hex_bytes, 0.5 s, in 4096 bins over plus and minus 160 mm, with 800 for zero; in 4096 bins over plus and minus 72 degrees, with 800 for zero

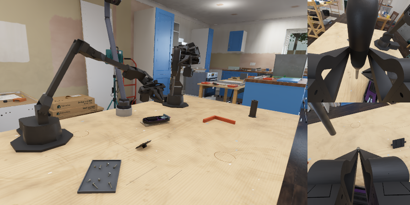R 48 191 847, 54 54 -65, -79 6 -61, 2. L 103 12 839, -58 34 -74, -80 -8 59, 32. Camera 337, 1 23 97, 100 -4 0

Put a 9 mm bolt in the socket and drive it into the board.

7615FE79587286F75AFFF8038017FE80080080096E
